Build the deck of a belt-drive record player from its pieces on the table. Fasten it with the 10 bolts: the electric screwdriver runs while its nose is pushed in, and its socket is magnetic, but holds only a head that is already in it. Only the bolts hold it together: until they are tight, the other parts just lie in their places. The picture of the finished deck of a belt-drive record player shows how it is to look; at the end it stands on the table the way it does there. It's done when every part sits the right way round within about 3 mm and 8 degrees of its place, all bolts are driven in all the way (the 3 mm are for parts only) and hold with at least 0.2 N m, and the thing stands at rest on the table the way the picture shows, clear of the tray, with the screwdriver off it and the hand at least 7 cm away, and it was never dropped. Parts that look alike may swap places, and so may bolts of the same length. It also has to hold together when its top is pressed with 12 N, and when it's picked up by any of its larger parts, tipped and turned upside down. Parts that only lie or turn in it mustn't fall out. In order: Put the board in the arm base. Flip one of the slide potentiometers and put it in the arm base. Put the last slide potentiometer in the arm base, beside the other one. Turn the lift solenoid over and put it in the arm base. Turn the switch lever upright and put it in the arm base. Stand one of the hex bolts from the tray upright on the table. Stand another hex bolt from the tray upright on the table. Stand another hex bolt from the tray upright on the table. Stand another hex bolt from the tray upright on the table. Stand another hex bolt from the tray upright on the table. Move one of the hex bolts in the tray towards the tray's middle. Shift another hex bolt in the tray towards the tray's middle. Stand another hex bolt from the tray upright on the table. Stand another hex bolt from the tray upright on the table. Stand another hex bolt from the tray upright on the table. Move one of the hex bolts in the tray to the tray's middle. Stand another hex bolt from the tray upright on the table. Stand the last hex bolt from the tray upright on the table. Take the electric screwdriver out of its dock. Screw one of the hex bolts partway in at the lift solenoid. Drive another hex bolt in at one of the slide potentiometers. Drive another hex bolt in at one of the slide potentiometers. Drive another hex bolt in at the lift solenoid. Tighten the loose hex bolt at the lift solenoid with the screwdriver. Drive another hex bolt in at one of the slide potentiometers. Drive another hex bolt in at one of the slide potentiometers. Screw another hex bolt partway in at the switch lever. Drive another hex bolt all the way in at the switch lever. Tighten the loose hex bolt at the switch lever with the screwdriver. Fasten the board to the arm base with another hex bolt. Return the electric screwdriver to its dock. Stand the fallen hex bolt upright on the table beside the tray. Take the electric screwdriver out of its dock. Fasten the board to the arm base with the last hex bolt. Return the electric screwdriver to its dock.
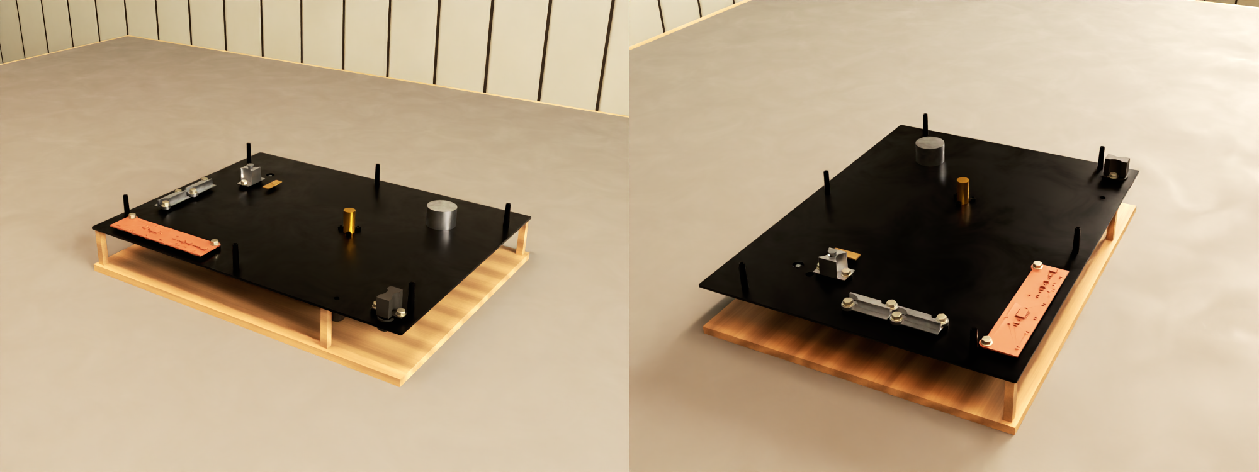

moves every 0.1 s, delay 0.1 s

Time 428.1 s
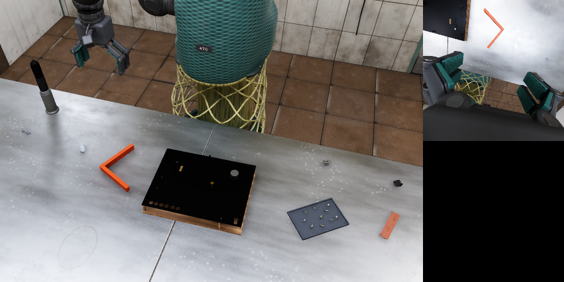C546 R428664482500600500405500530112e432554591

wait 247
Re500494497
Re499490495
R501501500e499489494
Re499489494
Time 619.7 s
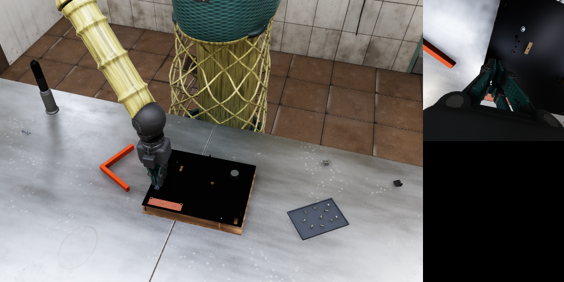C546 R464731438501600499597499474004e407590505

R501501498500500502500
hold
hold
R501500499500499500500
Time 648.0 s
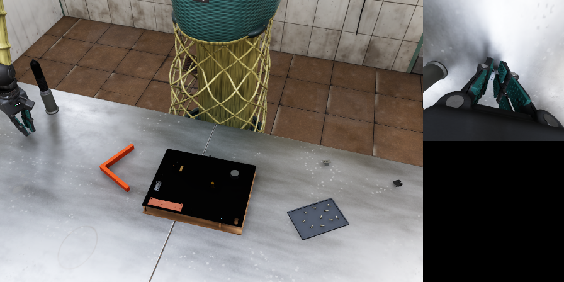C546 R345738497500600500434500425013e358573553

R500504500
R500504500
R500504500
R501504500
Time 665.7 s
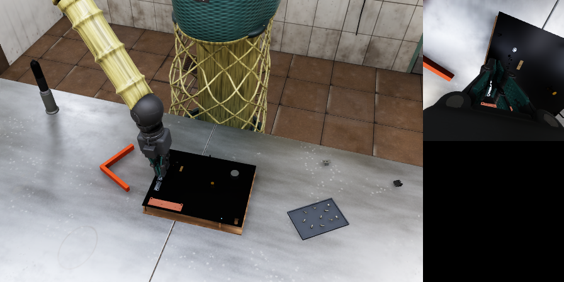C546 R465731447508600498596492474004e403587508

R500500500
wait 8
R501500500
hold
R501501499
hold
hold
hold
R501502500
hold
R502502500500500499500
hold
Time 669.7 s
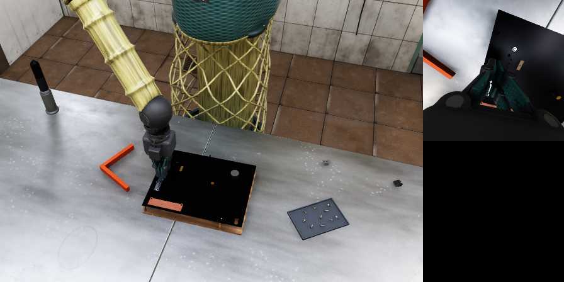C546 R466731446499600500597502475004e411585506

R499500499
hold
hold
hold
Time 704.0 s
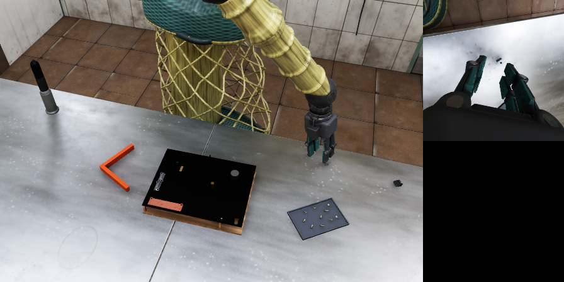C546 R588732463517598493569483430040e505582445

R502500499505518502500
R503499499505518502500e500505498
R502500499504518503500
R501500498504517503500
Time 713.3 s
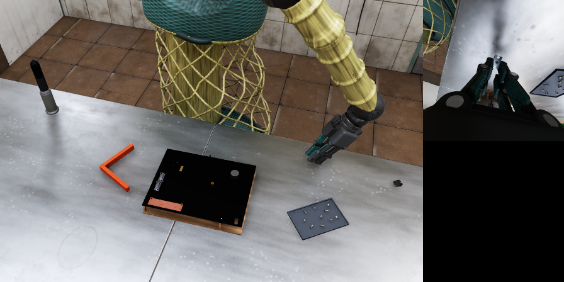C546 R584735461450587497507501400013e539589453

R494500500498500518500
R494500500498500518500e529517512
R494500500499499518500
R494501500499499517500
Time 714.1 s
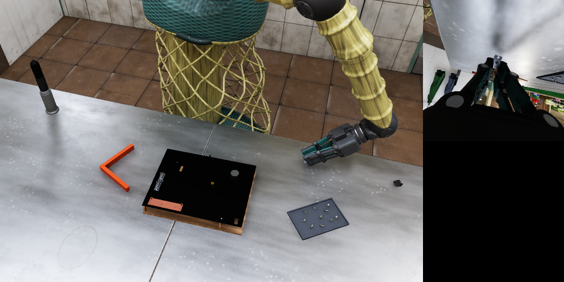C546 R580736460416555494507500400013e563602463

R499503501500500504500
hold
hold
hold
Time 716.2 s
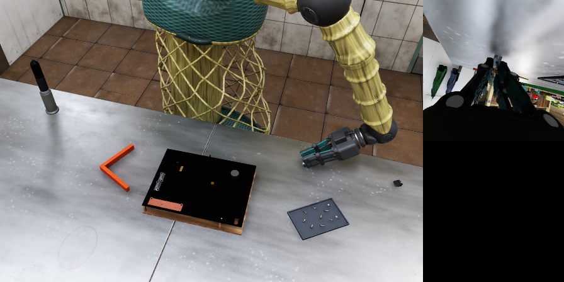C546 R579738460413550494507500400013e566606464

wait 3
R500500500500500500514
R500500500500500500510
hold
hold
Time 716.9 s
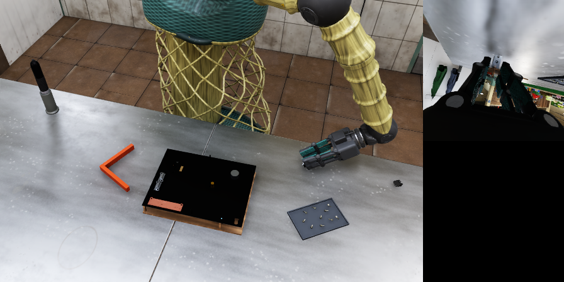C546 R579738460413550494507501400022e566606464

R500498500
R500495501
R502492501500500500517
R511489503
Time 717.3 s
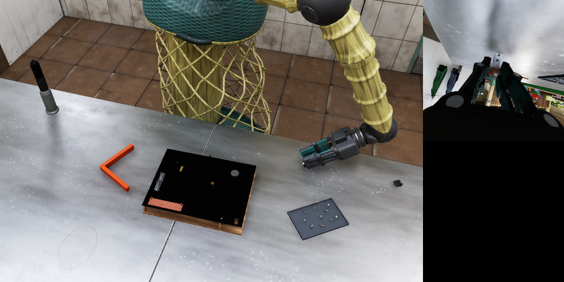C546 R579737460413550494507500400023e566606464

R521489504
R526491505
R525493506
R520495504e508503506
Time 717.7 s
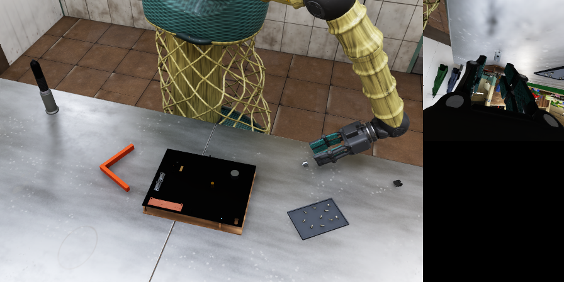C546 R588732462414550494507501400040e569604467

R514496503
R507498501
hold
hold
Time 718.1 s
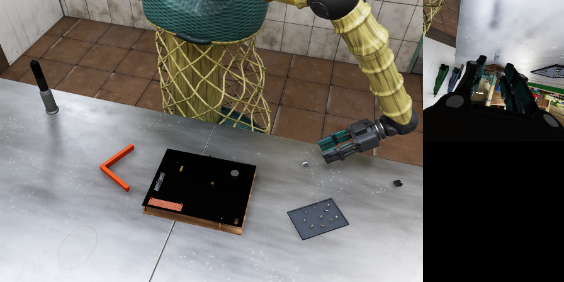C546 R593731463413550494507501400040e572605469

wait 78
R499499500500500498500
R498497500500500495500
R495495499500500491500
R492497499501500487500
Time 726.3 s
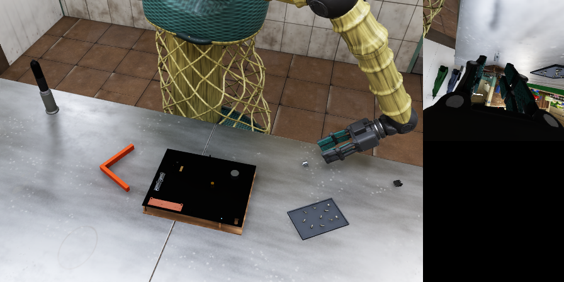C546 R593731463415553494507500400040e570603469

R489498498502500484500e466476482
R489499498502500482500
R489500499501500481500
R489500500501501482500
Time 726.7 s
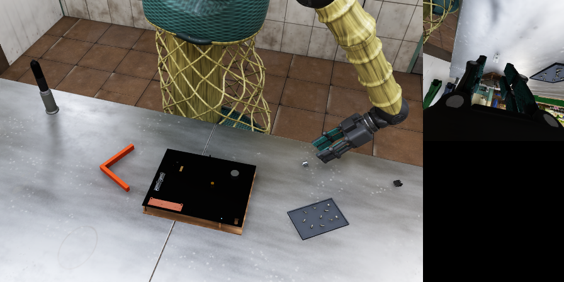C546 R589730462429570495508500400040e558593462

R489499500502501482500e456482482
R489500498502500481500
R489500498501500481500
R489500498501500482500
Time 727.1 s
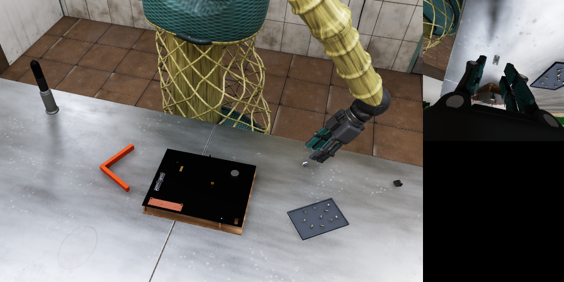C546 R584730462450587496507500400040e540585455

R490500499502501482500e450492485
R490501498502501481500
R489502498501500481500
R489501499501500482500
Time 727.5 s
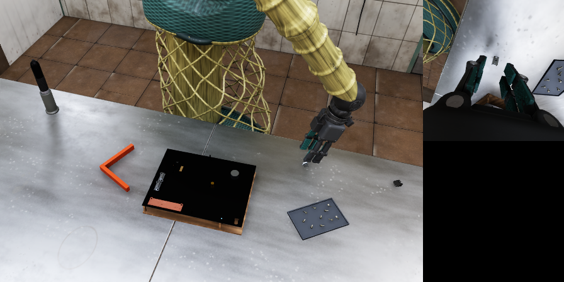C546 R580731461476597498506500400040e520580450

R490501500501500482500e449502490
R490502500502500482500
R490503499502500484500
R493503499501501488500
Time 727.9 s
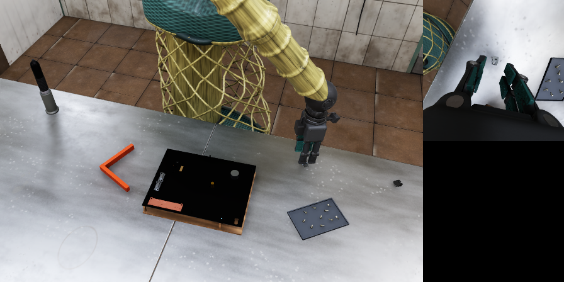C546 R575731460502600500507500400040e499581446

R496502500500501491500
R497502501500500493500
R497503500500500495500
R498502500
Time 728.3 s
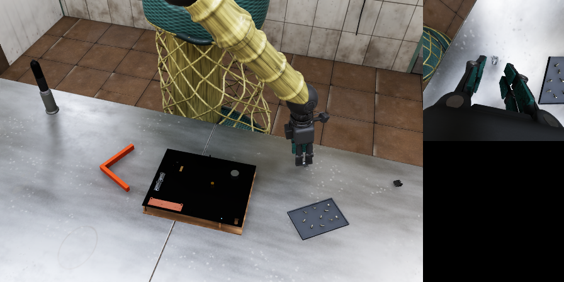C546 R573733460517598501506500400040e487583444

hold
hold
hold
hold
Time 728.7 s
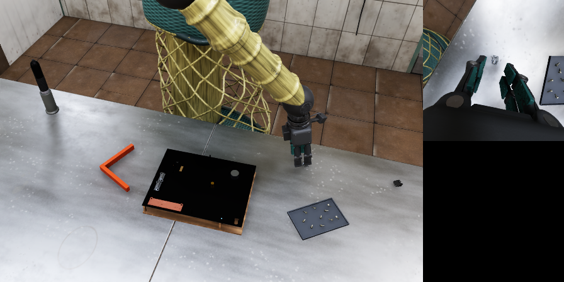C546 R573733460519598501506500400040e486584444

hold
hold
hold
hold
hold
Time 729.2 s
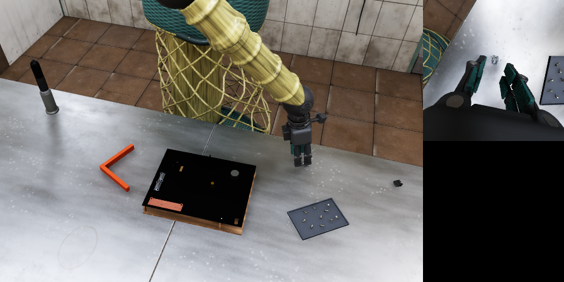C546 R573733460519598501506500400040e486584444

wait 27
R500500501500500500494
R500501501500499500500
R501503500500499500489
R501505500
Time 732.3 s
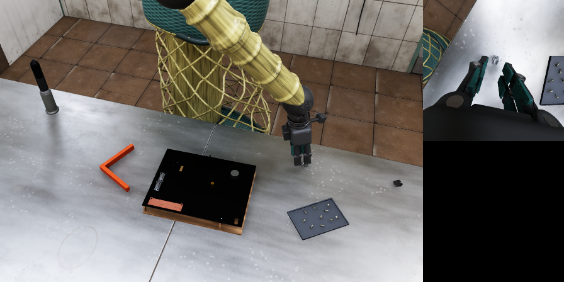C546 R573733460519598501506500400034e486584444

R500505500500499500496
R500505500
R500504500500499500500
R500504500
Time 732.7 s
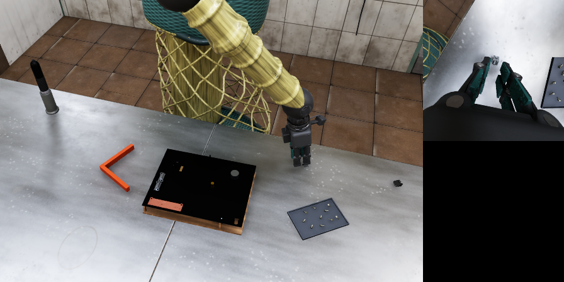C546 R573736460519598501507500400023e487585443

R500505500
R500505500
R500505500
R500504500
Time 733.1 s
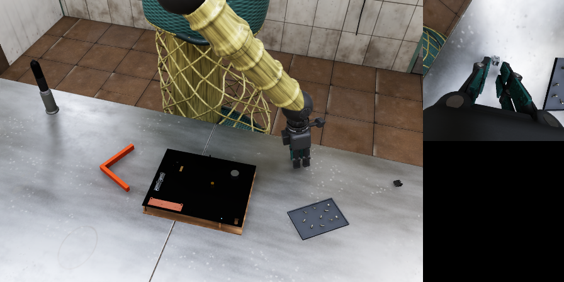C546 R573738460519598501508500400023e488587443

R500503501
R500503501
R500503501
R501503500
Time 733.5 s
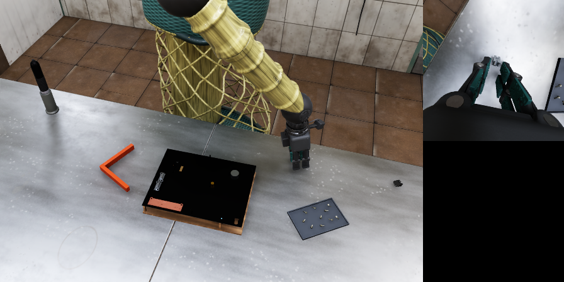C546 R572740460519598501508500400023e489588442

R501503500
R500503500e499504498
R499502500
R499502500
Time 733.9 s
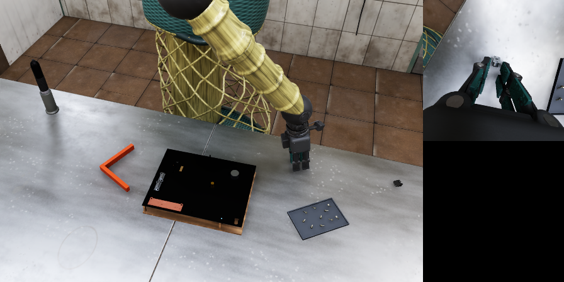C546 R573741460519598501508500400023e490589442

R500502501
R500500500
hold
hold
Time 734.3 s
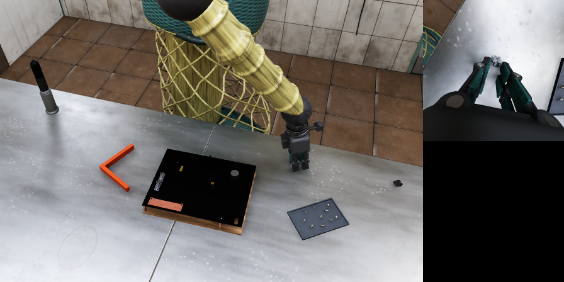C546 R572741460519598501508500400023e490589442

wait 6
R500500501
R500498502
R500497502
R501497501500499501500
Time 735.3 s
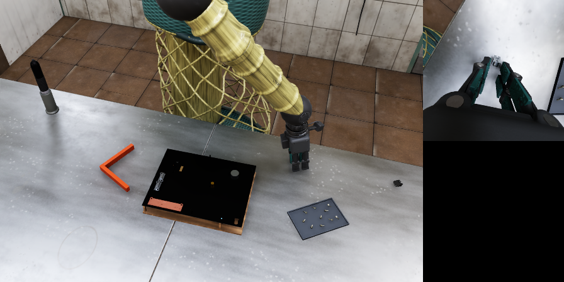C546 R572741460519598501508500400023e490589442

hold
R501499501500500500500
R500500501500500500477
hold
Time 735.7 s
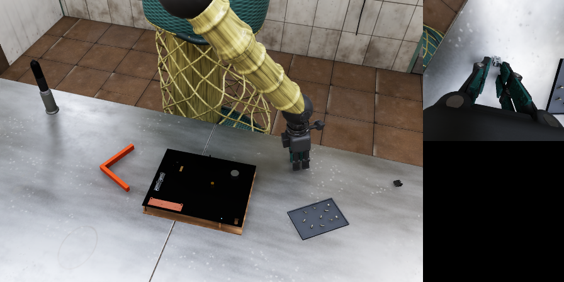C546 R573740460519598502509500400023e490588442

hold
hold
hold
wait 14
R500497501
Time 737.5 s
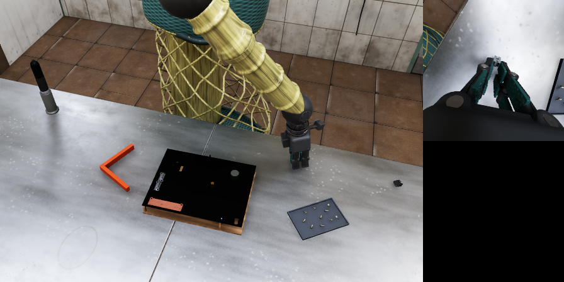C546 R573740460519598502509500400013e490588442

R500494501
R499492500500500502500
R499490500500500506500
R498490500499500511500
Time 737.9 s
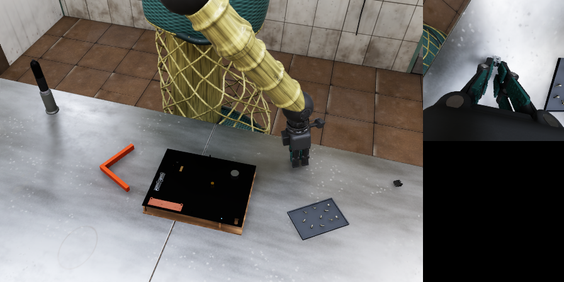C546 R572738460517599502509500400013e490586443

R498492500498500516500
R497494500498500519500
R497495500498500520500e540493508
R496496501498500520500
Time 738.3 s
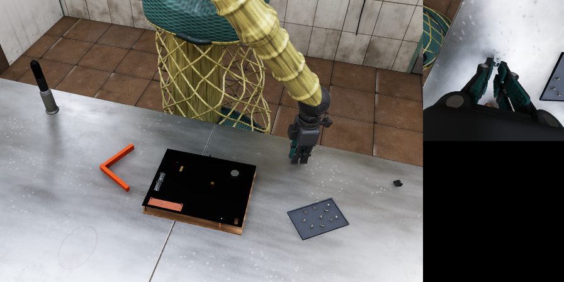C546 R571735460494600499509500400013e503580446

R495497500498500520500
R496498500498500520500
R497498500498500520500
R497498500498500520500
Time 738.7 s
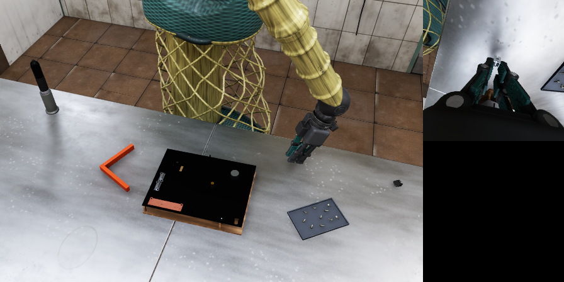C546 R569734460466594497509500400013e520579450

R496499500498500520500e539511510
R496500500498500520500
R496500500498500520500
R496500500498500519500
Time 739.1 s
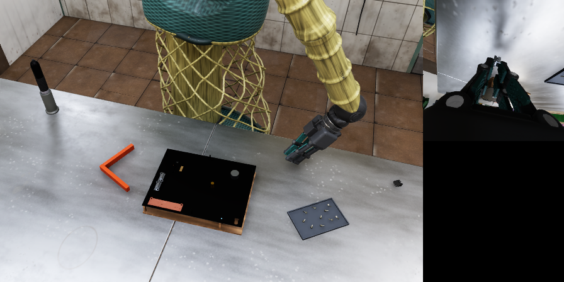C546 R567733460440580495509500400013e537584454

R496501500498500519500
R496501500498500520500
R497501500498500520500e534526512
R497502500498500519500
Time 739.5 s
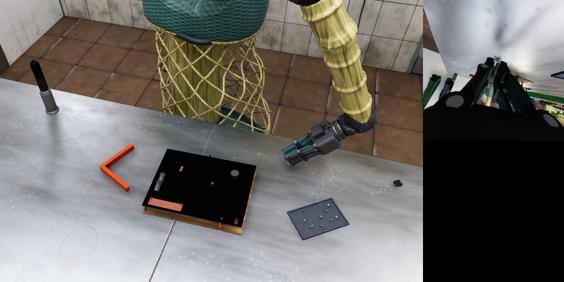C546 R565734460420560494508500400013e553591460

R496503500498500518500
R497504500498499516500
R498504500499499512500
R499505500499500509500
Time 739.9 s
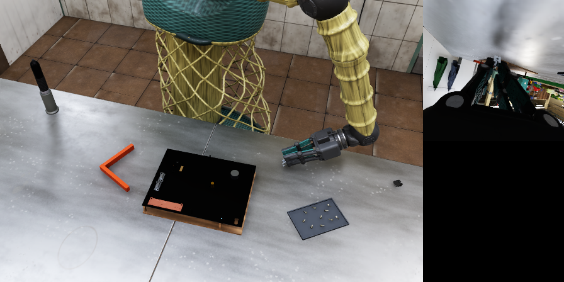C546 R564735460408538492508500400013e565602465

R499507500499500506500
R499506501
R500502501500500501500
hold
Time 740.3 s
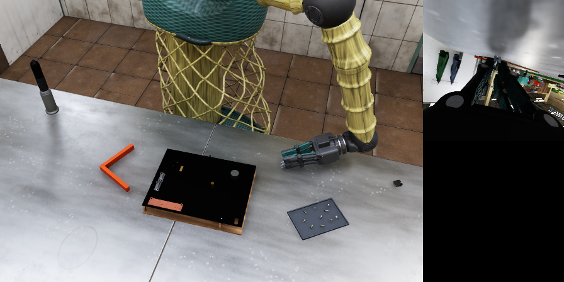C546 R564737459405531492508500400013e570609467

hold
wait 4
R500500500
R500501500
R499502500
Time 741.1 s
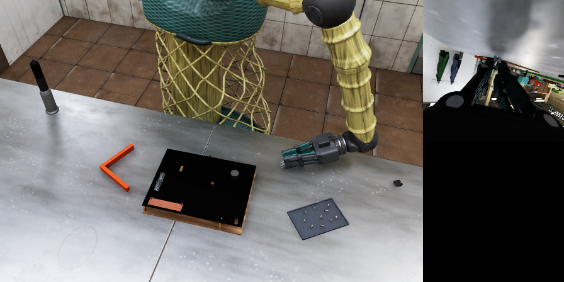C546 R564737459405531492508500400013e570609467

hold
R500501501
R500501501
R500500500
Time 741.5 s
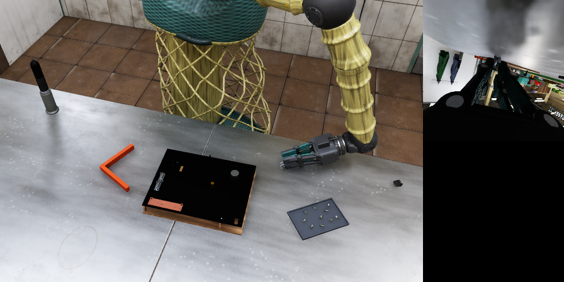C546 R563738459405531492508500400013e570609467

hold
hold
hold
hold
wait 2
